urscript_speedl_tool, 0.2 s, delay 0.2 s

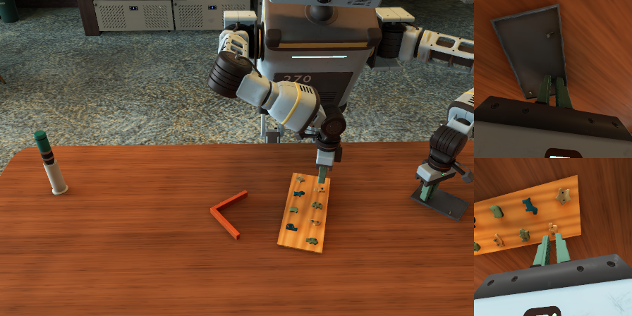R 259 830 937, 0 100 0, 24 0 97, 12. L 582 875 903, 0 100 0, -91 0 -41, 11. Base. Camera 893, 0 63 78, 100 0 0

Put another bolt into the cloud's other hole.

speedl(in_tool([0.000, 0.000, 0.000, 0.00, 0.00, 0.00]), a=5) # right
rq_move(226) # right
speedl(in_tool([-0.031, -0.002, -0.037, 0.01, -0.20, -0.01]), a=5) # left
rq_move(234) # left
set_base([0.000, 0.000, 0.00])
